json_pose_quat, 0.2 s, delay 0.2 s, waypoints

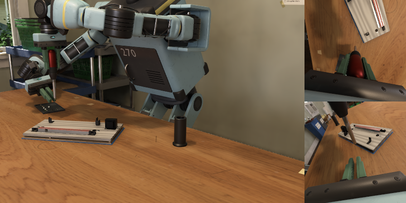R 479 -121 75, 0 88 -47, 99 -6 -11, 9. L 493 -65 220, 0 0 -100, 100 -10 0, 33. Base. Camera 1118 1070 409, -69 -67 -26, -69 72 0
{"right": {"position": [0.479, -0.121, 0.075], "rotation": [0.385, -0.642, -0.569, -0.342], "gripper": 0.009}, "left": {"position": [0.493, -0.065, 0.220], "rotation": [0.000, -0.741, -0.671, 0.000], "gripper": 0.033}, "base": [0.000, 0.000, 0.000]}

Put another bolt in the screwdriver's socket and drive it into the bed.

{"right": {"position": [0.460, -0.161, 0.061], "rotation": [0.304, -0.784, -0.510, -0.181]}, "left": {"position": [0.549, 0.000, 0.206], "rotation": [-0.002, -0.836, -0.549, 0.000], "gripper": 0.023}}
